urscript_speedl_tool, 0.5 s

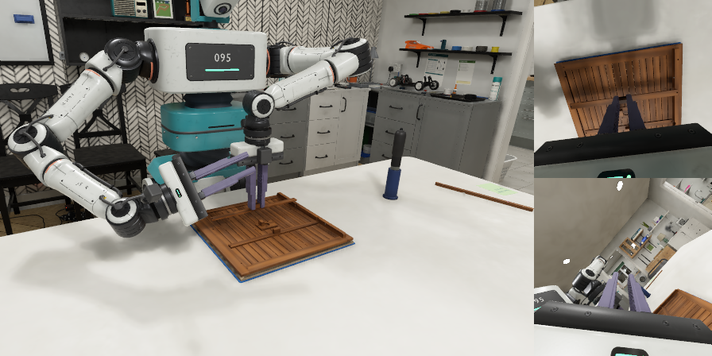R -37 244 732, 86 -31 40, 46 81 -35, 23. L -15 398 874, 1 100 0, 85 -1 53, 17. Base. Camera 457, 1 35 94, 100 -3 0

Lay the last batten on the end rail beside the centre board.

speedl(in_tool([0.000, 0.000, 0.000, 0.00, 0.00, 0.00]), a=5) # right
rq_move(210) # right
speedl(in_tool([0.000, 0.000, 0.007, 0.01, 0.00, 0.00]), a=5) # left
rq_move(254) # left
set_base([0.000, 0.000, 0.000])
